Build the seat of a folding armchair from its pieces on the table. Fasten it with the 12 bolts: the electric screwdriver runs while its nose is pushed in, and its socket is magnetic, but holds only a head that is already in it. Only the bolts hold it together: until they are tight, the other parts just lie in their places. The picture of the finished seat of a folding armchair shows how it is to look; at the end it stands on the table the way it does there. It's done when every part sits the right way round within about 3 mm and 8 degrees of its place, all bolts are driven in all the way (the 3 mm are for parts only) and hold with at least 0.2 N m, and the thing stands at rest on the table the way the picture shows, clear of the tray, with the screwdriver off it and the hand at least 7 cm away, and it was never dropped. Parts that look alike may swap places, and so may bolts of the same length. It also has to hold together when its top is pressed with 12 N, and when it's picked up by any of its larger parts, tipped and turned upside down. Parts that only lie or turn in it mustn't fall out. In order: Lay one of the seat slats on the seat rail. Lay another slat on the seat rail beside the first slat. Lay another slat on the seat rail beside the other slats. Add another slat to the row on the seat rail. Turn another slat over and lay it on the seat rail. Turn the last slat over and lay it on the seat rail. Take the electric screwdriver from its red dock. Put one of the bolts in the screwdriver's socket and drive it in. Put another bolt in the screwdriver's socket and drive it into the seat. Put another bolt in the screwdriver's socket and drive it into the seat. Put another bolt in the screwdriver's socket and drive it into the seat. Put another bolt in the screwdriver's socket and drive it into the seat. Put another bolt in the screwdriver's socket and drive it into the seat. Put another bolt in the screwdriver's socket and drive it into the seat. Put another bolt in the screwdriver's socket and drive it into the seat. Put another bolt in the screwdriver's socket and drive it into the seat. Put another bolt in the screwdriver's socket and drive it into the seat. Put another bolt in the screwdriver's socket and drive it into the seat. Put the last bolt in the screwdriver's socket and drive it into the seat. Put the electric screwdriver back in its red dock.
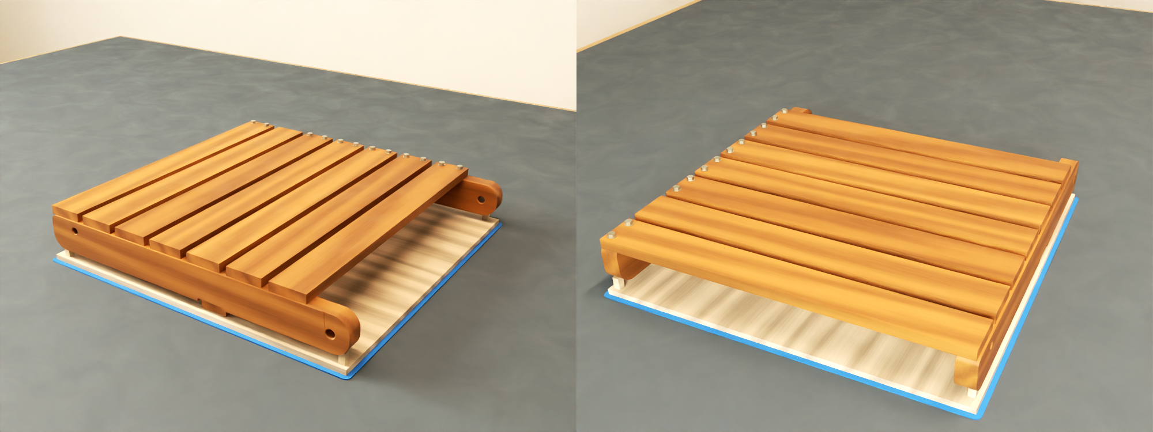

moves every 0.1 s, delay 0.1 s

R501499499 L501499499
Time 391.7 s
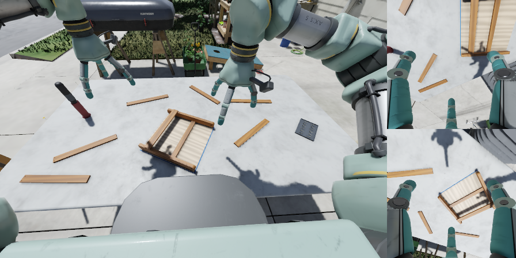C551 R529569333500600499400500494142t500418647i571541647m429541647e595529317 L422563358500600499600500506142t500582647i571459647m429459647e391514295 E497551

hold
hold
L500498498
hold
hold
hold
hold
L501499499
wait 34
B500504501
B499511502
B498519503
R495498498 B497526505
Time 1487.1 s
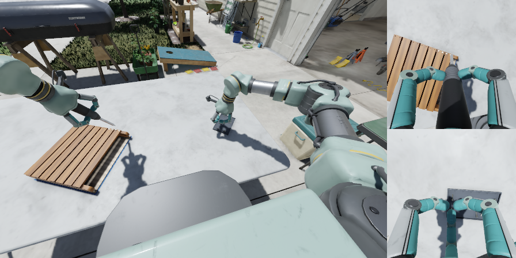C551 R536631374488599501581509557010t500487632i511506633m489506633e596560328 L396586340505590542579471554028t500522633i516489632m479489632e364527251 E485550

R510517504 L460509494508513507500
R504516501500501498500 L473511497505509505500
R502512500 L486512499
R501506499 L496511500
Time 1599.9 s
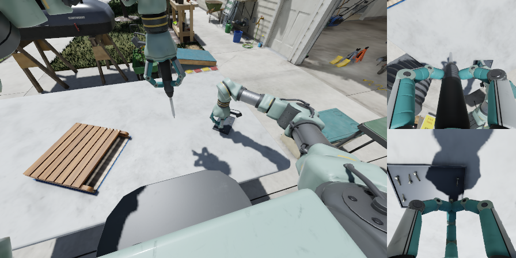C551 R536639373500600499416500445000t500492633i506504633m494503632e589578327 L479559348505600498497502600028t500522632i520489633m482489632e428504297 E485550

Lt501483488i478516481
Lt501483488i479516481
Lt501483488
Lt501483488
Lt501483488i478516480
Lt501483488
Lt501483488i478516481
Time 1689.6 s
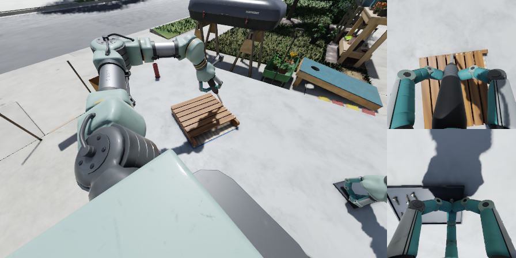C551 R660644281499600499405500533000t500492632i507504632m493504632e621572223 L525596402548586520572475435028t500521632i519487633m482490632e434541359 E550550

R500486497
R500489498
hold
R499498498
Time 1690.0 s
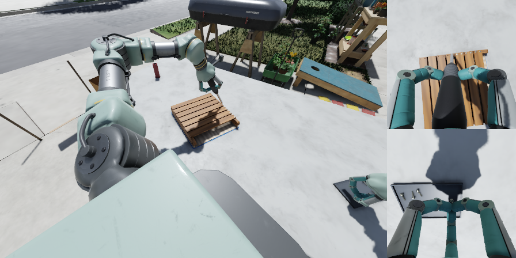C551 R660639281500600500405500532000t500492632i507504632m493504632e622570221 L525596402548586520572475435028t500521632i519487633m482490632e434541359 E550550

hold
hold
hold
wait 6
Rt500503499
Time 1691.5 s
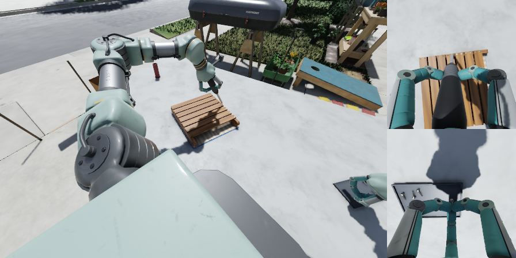C551 R660638281499600500405500532000t500493632i507504632m493504633e622570221 L525596402548586520572475435028t500521632i519487633m482490632e434541359 E550550

Ri495497496
hold
Li479517481
hold
Li480517482
hold
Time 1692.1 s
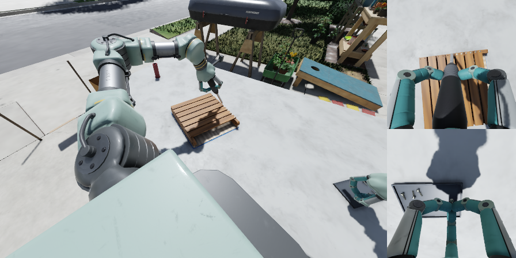C551 R660638281499600500405500532000t500493632i507504632m493504633e622570221 L525596402548586520572475435028t500522632i518487633m482490632e434541359 E550550

Lm515508490
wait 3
Lt501484490
Lt501484490
hold
Lt501484489
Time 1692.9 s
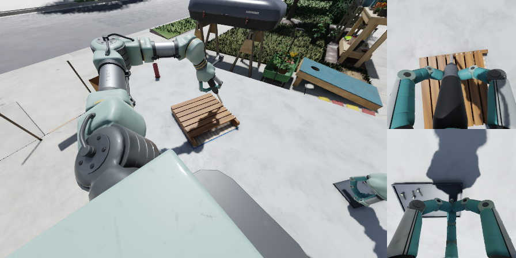C551 R660638281499600500405500532000t500493632i507504632m493504633e622570221 L525596402548586520572475435028t500522632i518487633m482490632e434541359 E550550

Lt501484489
Lt501484489
hold
Lt501484489
Lt501484489
Lt501484489
Lt501484489
Lt501484489
Lt501484489
Lt501484489
Lt501484489
Lt501484489
Lt501484489
Lt501484489
Lt501484489
Lt501484489
Lt501484489
Lt501484489
Lt501484489
Lt501484489
L499498498499501500500t501484489
L498499498t501484489
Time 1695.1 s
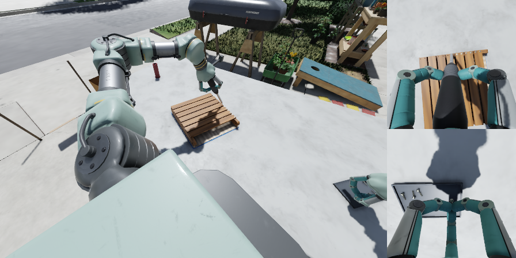C551 R660638281499600500405500532000t500493632i507504632m493504633e622570221 L525596402548586520572475435028t500522632i518487633m482490632e434541359 E550550

L498499497499501500500t501484489
L498499498t501484489
L499499497t501484489
L499499498t501484489
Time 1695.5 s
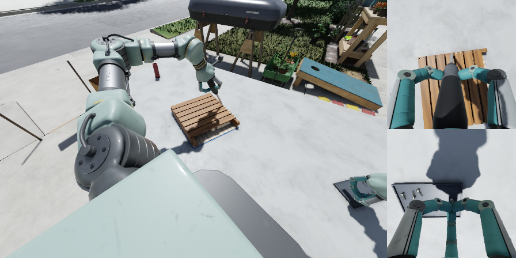C551 R660638281499600500405500532000t500493632i507504632m493504633e622570221 L525597401548586518571475434028t500522632i518487633m482490632e434541359 E550550

Lt501484489
L499498498t501484489
Lt501484489
L500497499499500501500t501484489
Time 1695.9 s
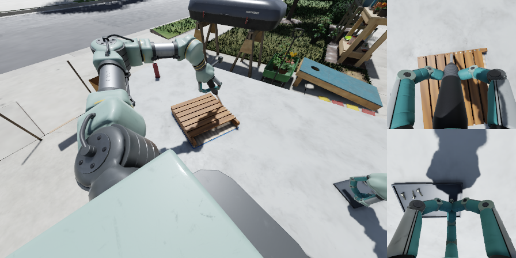C551 R660638281499600500405500532000t500493632i507504632m493504633e622570221 L524597401548586518571475434028t500522632i518487633m482490632e434541359 E550550

L505495500498500505500t501484489
L512492502497500509500t501484489
L518490503496500512500t501484489e545478511
L520490505495500514500t501484489
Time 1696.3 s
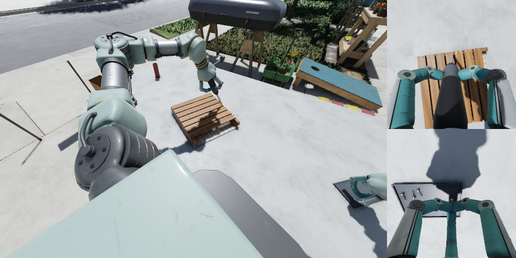C551 R660638281500600500405500532000t500493632i507504632m493504633e622570221 L526597402543589516572477435028t500522632i518487633m482490632e439539360 E550550

L521491507494500516500t501484489
L523492508494500517500t501484489
L524493508494500517500t501484489
L524495507495500517500t501484489
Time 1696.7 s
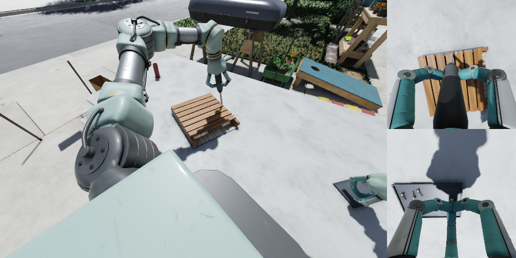C550 R660638281499600500405500532000t500493632i507504632m493504633e622570222 L534593405525596509576487436028t500522632i518487633m482490632e459531363 E550550

L522496507495500515500t501483489i479517481m516508489
L520494505496500513500t501483489
L513494503498500508500
L506495499499500504500t501484489i480517482
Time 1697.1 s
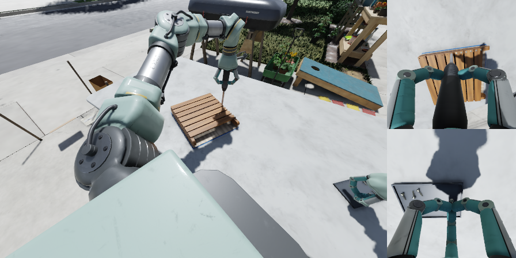C551 R659639281499600499405500532000t500493632i507504632m493504633e622570221 L542593408505600502577497437028t500522632i519487633m482490632e485528361 E550550

hold
hold
hold
hold
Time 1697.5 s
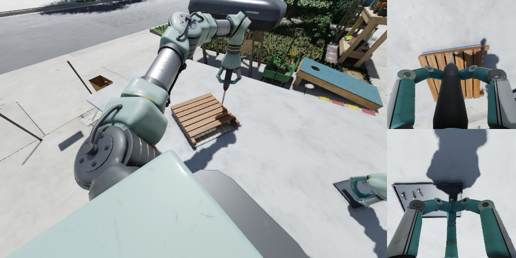C551 R659638281499600500405500532000t500493632i507504632m493504633e622570221 L543592408501600500577499437028t500522632i519488633m482490632e490529360 E550550

Lt501483488
Lt501483488
hold
Lt501483488
L499498498t501483488
L499499498t501483488i480516482
L499501498t501483488
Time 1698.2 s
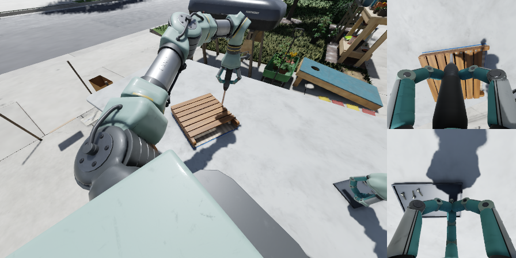C551 R659638281499600500405500532000t500493632i507504632m493504633e622570221 L544592409501600501577499437028t500522632i519487633m482490632e491529360 E550550

L499501497500500501500
L499501497i479516482
L499501497t501483488
L499502497t501483488i480516482
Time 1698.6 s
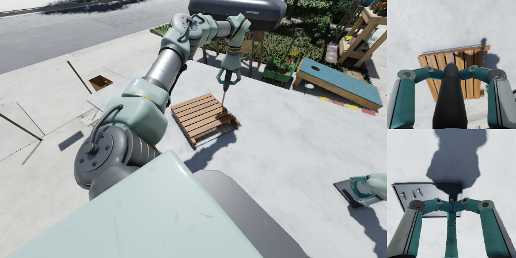C551 R659638281499600500405500532000t500493632i507504632m493504633e622570221 L544593409501600500577500437028t500522632i519487633m482490632e491529360 E550550

Ri494497495 L499497498t501483489i480516483
Rt500502499 L499497498
Lt501483488i480516482
Lt501483488i479516482
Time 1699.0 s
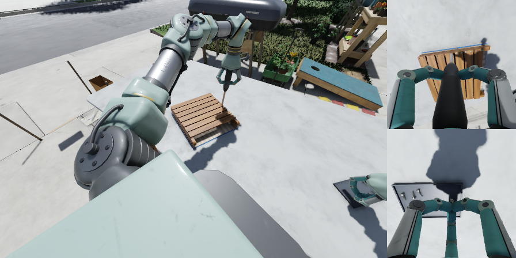C551 R659638281499600500405500532000t500493632i507504632m493504633e622570221 L544593409500600500577500437028t500522632i519487633m482489632e491529360 E550550

Lt501483488
Lt501483488i480516482
Lt501483488i480516483
Lt501483489
Lt501484489
Ri495496495 Lt501484489
Lt501484489
Lt501484489
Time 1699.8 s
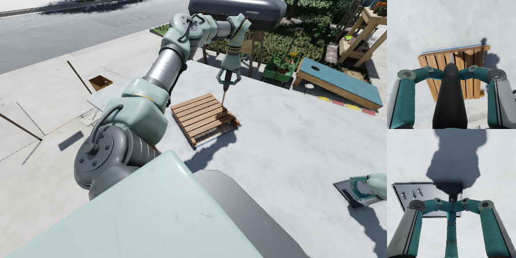C551 R659638281499600500405500532000t500493632i507505632m493504633e622570221 L544593409500600500577500437028t500522632i519487633m482490632e491529360 E550550

Lt501484489
Lt501484489
Lt501484489
Lt501484489
Lt501484489
Lm515509489
hold
Li479516482
Lt501483489
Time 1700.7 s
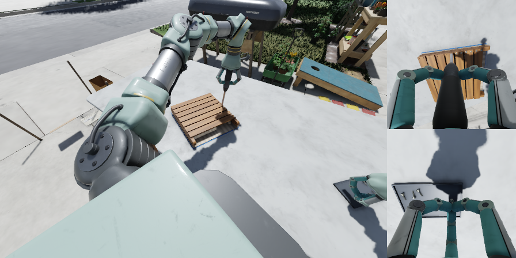C551 R659638281499600500405500532000t500493632i507504632m493504633e622570221 L544593409500600500577500437028t500522632i519487633m482490632e491529360 E550550

Lt501483488
Lt501483488
Lt501484488
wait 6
L499500497t500490494i487510491m510506494
L498502497t500498499i497502499m502501499
L498505497t500499500i499500500m501500500
L498508498t500499500m501500500
L499510499t500499500i499501500
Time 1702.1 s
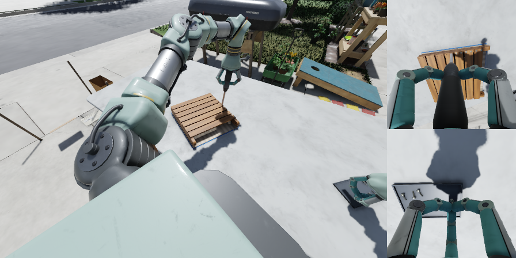C550 R659638281499600500405500532000t500493632i507504632m493504633e622570222 L544594409501600501578500437029t500522632i519486633m481490632e491530361 E550550

L499511499i499504499
L499511499t500497499i495505497m504502498
Ri495495495 L498512498t500494498i492507495m508504496
L498514498t500496499i495504498m505503498
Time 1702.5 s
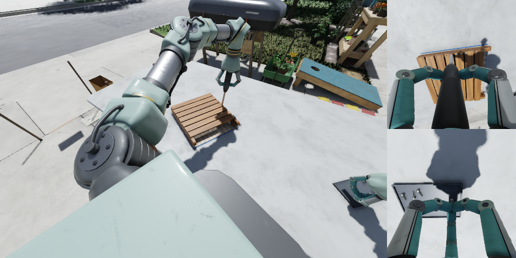C550 R659638281499600500405500532000t500493632i507504632m493504633e622570222 L544596409501600501578500437030t500523632i520487633m481489632e491531361 E550550

L498516499t500500501i499501500m501500500
L498517500i500500501m500500501
L497518500
L497519500t500496498i495506497m506503498
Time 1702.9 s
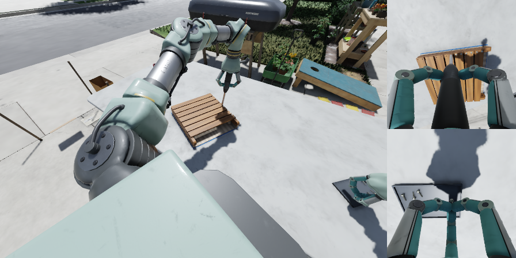C550 R660638282499600500405499532000t500492632i507504632m493504633e622570223 L545596409501600501578500437030t500522632i520486632m481489631e492532362 E550550

Lt500489494i486511490m515508491
L497520500t500483490i479515483m522512484
Lt500484490i479515483m522513483
L496520500
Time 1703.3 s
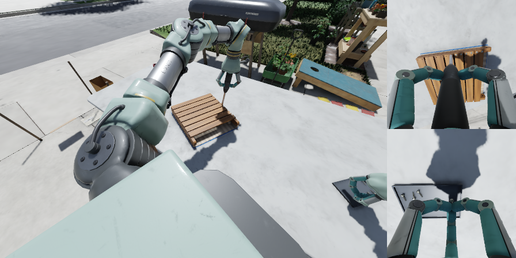C550 R660638282499600500405499532000t500492632i507504632m493504633e622570224 L545597410501600502578500437028t500521632i519487632m481489632e492532362 E550550

L496521501
hold
hold
hold
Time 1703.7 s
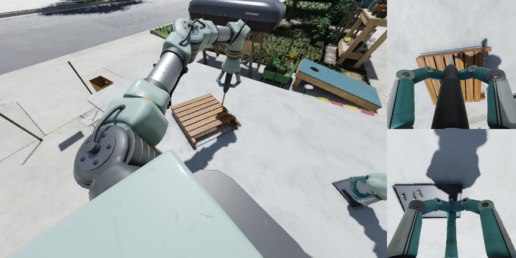C550 R660638282499600500405499532000t500492632i507504632m493504633e622570224 L545597410501600502578500437028t500521632i519487632m481489632e493532362 E550550

hold
hold
hold
L496521500
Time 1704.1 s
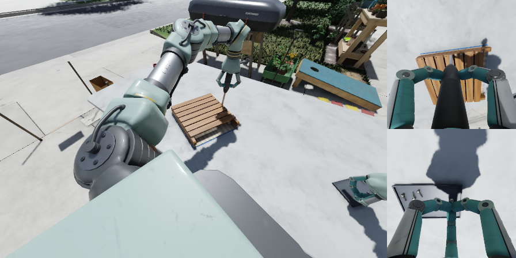C550 R660638282499600500405499532000t500492632i507504632m493504633e622570224 L545597410501600501578500437028t500521632i519487632m481489632e493532362 E550550

hold
hold
hold
hold
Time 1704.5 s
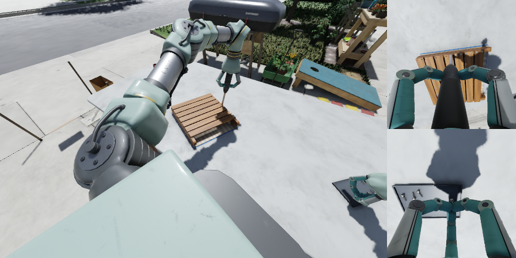C550 R660638282499600500405499532000t500492632i507504632m493504633e622570224 L545597410501600502578500437028t500521632i519487632m481489632e492532362 E550550

L496521501
hold
hold
hold
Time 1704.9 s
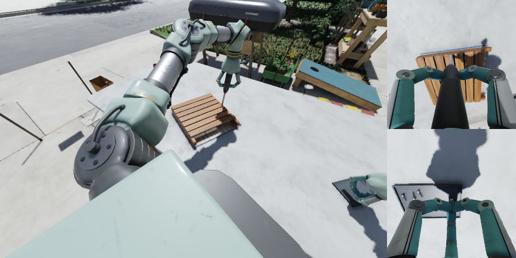C550 R660638282499600500405499532000t500492632i507504632m493504633e622570224 L545597410501600502578500437028t500521632i519487632m481489632e493532362 E550550

hold
L496521500
hold
hold
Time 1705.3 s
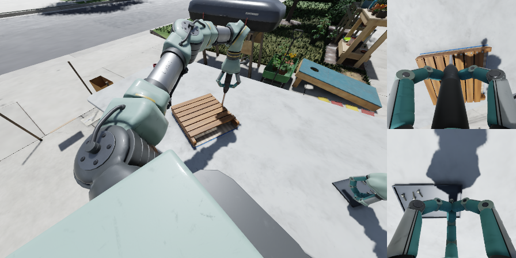C550 R660638282499600500405499532000t500492632i507504632m493504633e622570224 L545597410501600501578500437028t500521632i519487632m481489632e493532362 E550550

hold
hold
L496521501
Ri496495495
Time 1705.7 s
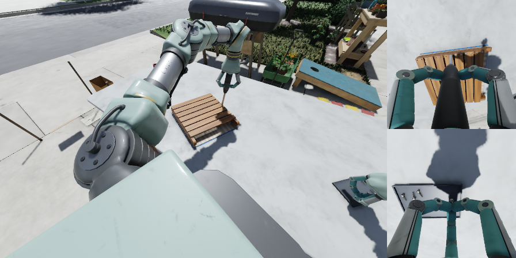C550 R660638282499600500405499532000t500492632i507504632m493504633e622570224 L545597410501600502578500437028t500521632i519487632m481489632e492532362 E550550

hold
L497521500
hold
hold
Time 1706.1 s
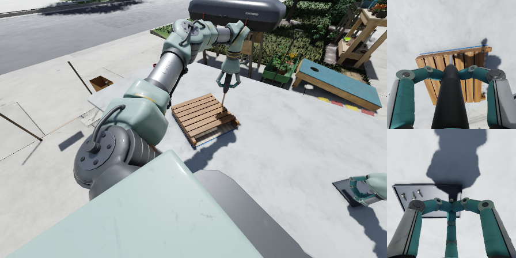C550 R660638282499600500405499532000t500492632i507504632m493504633e622570224 L545598410501600501578500437028t500521632i519487632m481489632e492533362 E550550

L496521500
hold
L496521501
hold
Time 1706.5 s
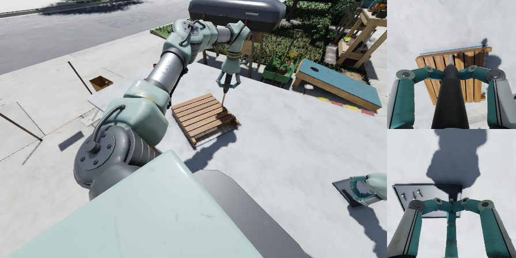C550 R660638282499600500405499532000t500492632i507504632m493504633e622570224 L545598410501600502578500437028t500521632i519487632m481489632e492533362 E550550

hold
hold
L497521500m522512483
hold
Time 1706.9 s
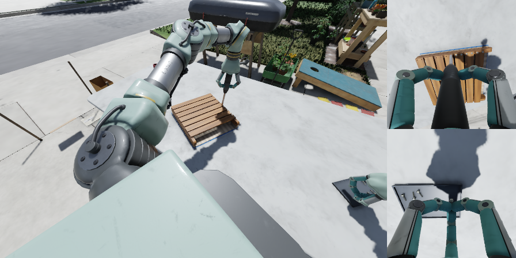C550 R660638282499600500405499532000t500492632i507504632m493504633e622570224 L545598410501600501578500437028t500521632i519486632m481490632e493533362 E550550

hold
hold
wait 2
Le497522505
hold
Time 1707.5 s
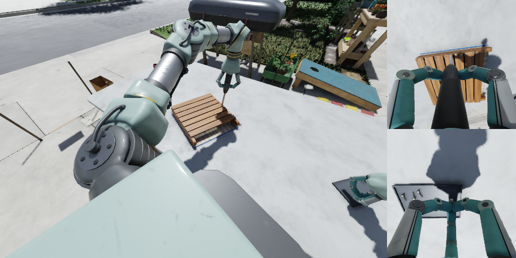C550 R660638282499600500405499532000t500492632i507504632m493504633e622570224 L545598410501600502578500437028t500521632i519486632m481490632e493533362 E550550

hold
hold
hold
hold
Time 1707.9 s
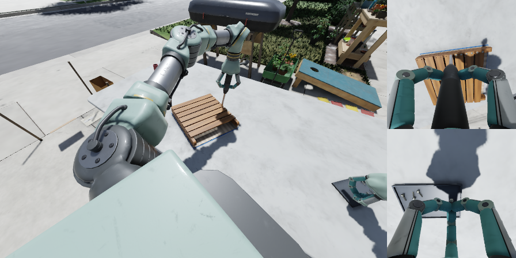C550 R660639282499600500405499532000t500492632i507504632m493504633e622570224 L545598410501600502578500437028t500521632i519486632m481489632e492536363 E550550

hold
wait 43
Ri495496495
hold
hold
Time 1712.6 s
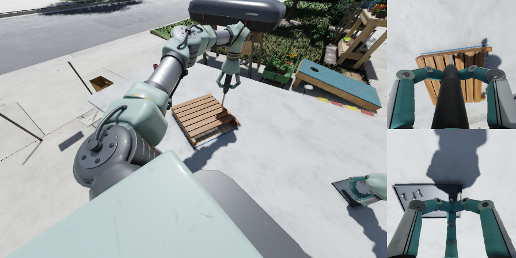C550 R660639282499600500405499532000t500492632i507504632m493504633e622570224 L545598410501600502578500437028t500521632i519486632m481489632e492536363 E550550

hold
hold
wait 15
R499496501 L497517500t500487492i483513487m518510487
R499489501 L497509500t500490494i486511491m514508491
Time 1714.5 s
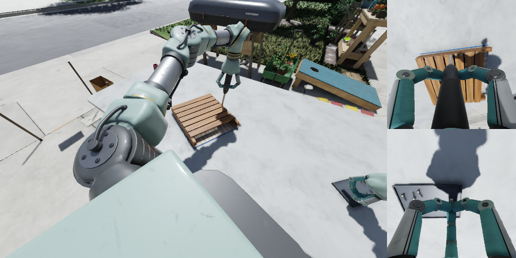C550 R660639282499600500405499532000t500492632i507504632m493504633e622570224 L545598410501600502578500437028t500521632i519486632m481489632e492536363 E550550

R496483502502495500500 L497501500t500495497i492506496m508504496
R490481503505487501500 L497495500499500500500t500500499i499500500m501500500
R484483503509479502500 L497491499t500500499i500500499m500499500
R480487502512472502500 L497491498i500500499m500500499
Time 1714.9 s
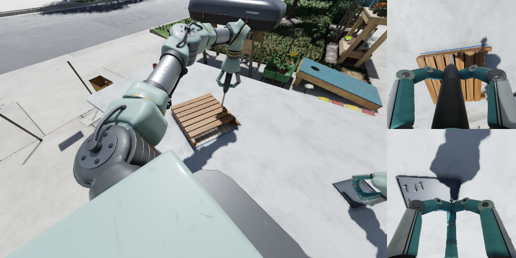C551 R657633281499600504403498522000t500492632i507504632m493504633e623568219 L544597409500600500578500437030t500523632i520486633m481489632e491535361 E550550

R478492502514469502500 L497494497t500493497i492508495m509505495
R478494503516467500500 L498495497t500486493i483513488m518510488
R478495504517468499500 L499495498t500482489i477516481m523513482
R478495504517468497500 L499494498
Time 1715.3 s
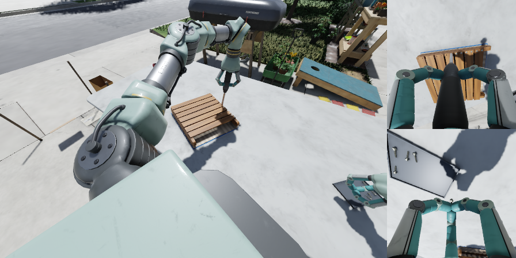C551 R650631283493598520402496481000t500492632i507504632m493504633e626569207 L543596408500600500578500437028t500522632i519487632m482490632e490534361 E550550

R478496503517469496500 L499489498
R478496502518469494500 L499482497t500482488i477514481
R477496501518469493500 L499474497i477514482m521512483
R477495501518470492500 L500473497
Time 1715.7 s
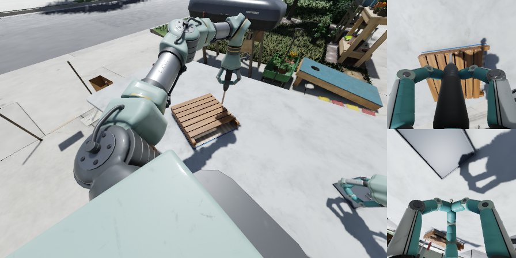C551 R641629285486592537418511443000t500492632i507504632m493504633e626573197 L543592408501600500578500437028t500522633i520487633m482490632e490532361 E550550

R477495503519471490500 L502477495499500500500i478513482
R477495504520472489500 L505486489
R477495504520473488500 L510492477497500499500t500483489i478513483m520512484
R478495504520474487500 L516492465495500498500
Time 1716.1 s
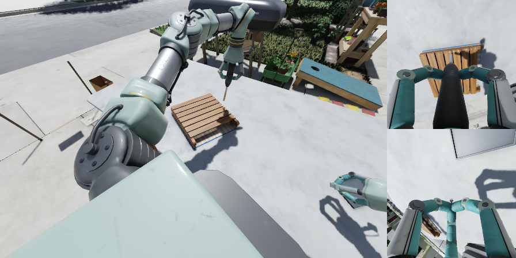C550 R633628287481583553448537423000t500492632i507504632m493504633e625578189 L545585406501600499578499437028t500522633i519487633m482490632e491528360 E550550

R478495504521475485500 L521490454493500497500
R478495504522475484500 L523490448492500497500
R478495503522476483500 L523491446491500497500
R478495503522478482500 L522491446491500497500
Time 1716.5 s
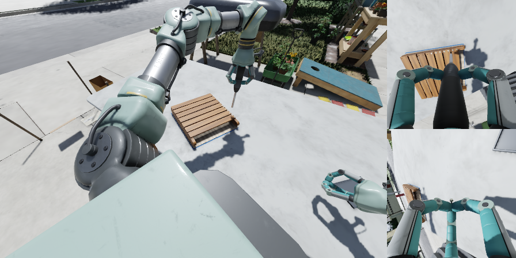C550 R625626290476570567485565426000t500492632i507504632m493504633e622584183 L553583390504599490577491437028t500522633i519487633m482490632e490526360 E550550

R477495504523479481500 L523492446491500496500
R477495505523480480500 L525492446491500496500
R477495505523482479500 L526492446491500497500m520512485
R476495504523483478500 L526493446491501497500
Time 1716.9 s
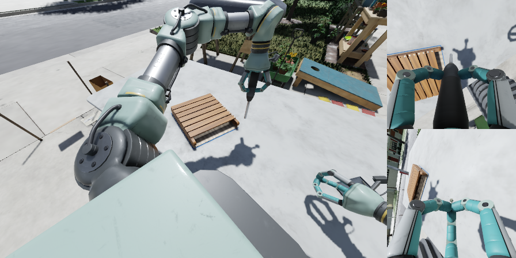C550 R617624292471555578522583449000t500492632i507504632m493504633e619590178 L563580369509597479577480439028t500522633i519487633m482490632e490526360 E550550

R476495503524484478500 L525493446491501497500
R476496503524485477500 L525493446491500496500
R476497504524487476500 L525493446491500497500i479513484
R476496506525489475500 L525494447492500497500m519512485
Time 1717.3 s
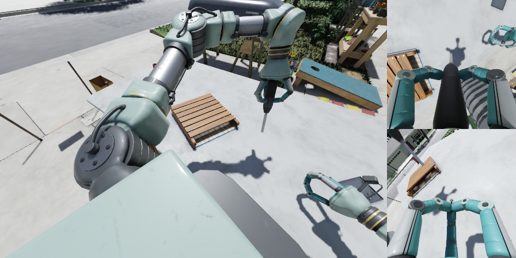C550 R608623294468538587554582483000t500492632i507504632m493504633e614597174 L573578349512594468576470442028t500522633i519487633m482490632e496527359 E550550

R477496507524490475500 L525494446492500497500
R478496507524492476500 L525494445491500496500
R481496506520494479500 L522495449492500496500
R485497504515496485500 L518498457493500497500e520507492
